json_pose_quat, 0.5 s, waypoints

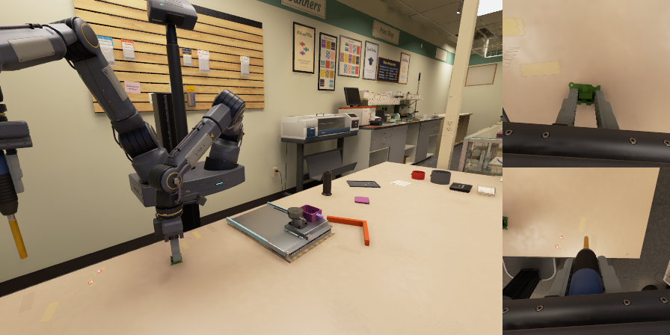R 391 -511 1042, -1 0 -100, 10 -100 0, 32. L 404 -220 781, 0 1 -100, 97 -25 -1, 23. Base. Camera 989 -385 1163, -77 59 -24, 61 79 -4
{"right": {"position": [0.391, -0.511, 1.042], "rotation": [0.001, 0.999, 0.050, -0.007], "gripper": 0.032}, "left": {"position": [0.404, -0.220, 0.781], "rotation": [0.004, -0.791, -0.612, 0.000], "gripper": 0.023}, "base": [0.000, 0.000, 0.000]}

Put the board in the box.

{"right": {"position": [0.391, -0.511, 1.043], "rotation": [0.003, 0.999, 0.049, -0.005], "gripper": 0.022}, "left": {"position": [0.406, -0.218, 0.795], "rotation": [0.002, -0.790, -0.613, -0.001], "gripper": 0.000}}
